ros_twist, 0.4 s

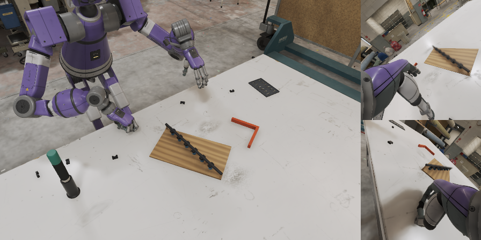R 433 -60 757, 0 -1 -100, 78 62 -1, 9, tips 18 30 106, 18 64 107, 6 45 62, -10 43 56. L 500 262 948, 0 0 -100, -100 0 0, 96, tips 15 12 123, 21 -106 124, 4 -106 125, -13 -107 122. Base. Camera 1214 -354 1596, -57 44 -69, 61 80 1

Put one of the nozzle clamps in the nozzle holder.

right_twist: {linear: {x: 0.005, y: 0.004, z: 0.024}, angular: {x: 0.00, y: 0.00, z: 0.02}}
right_gripper: {position: 0.000}
right_thumb: {thumb_x: 0.000, thumb_y: 0.000, thumb_z: 0.000}
right_index: {index_x: 0.000, index_y: 0.000, index_z: 0.000}
right_middle: {middle_x: 0.000, middle_y: 0.000, middle_z: 0.000}
right_ring: {ring_x: 0.000, ring_y: 0.000, ring_z: 0.000}
left_twist: {linear: {x: 0.000, y: 0.000, z: 0.000}, angular: {x: 0.00, y: 0.00, z: 0.00}}
left_gripper: {position: 0.096}
left_thumb: {thumb_x: 0.000, thumb_y: 0.000, thumb_z: 0.000}
left_index: {index_x: 0.000, index_y: 0.000, index_z: 0.000}
left_middle: {middle_x: 0.000, middle_y: 0.000, middle_z: 0.000}
left_ring: {ring_x: 0.000, ring_y: 0.000, ring_z: 0.000}
cmd_vel: {linear: {x: 0.000, y: 0.000}, angular: {z: 0.000}}
